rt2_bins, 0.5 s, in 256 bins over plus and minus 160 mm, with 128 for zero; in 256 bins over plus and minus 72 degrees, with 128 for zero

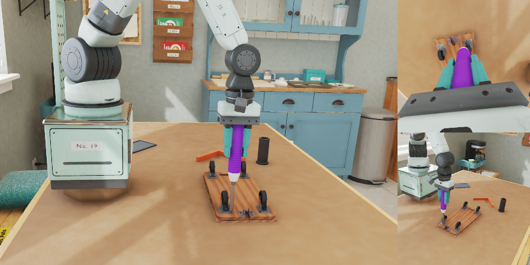R 362 -204 181, -1 -1 -100, -100 3 1, 32. Camera 144 -1026 453, 14 95 -26, 99 -14 4

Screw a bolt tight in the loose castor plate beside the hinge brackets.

0 128 130 129 128 128 128 254
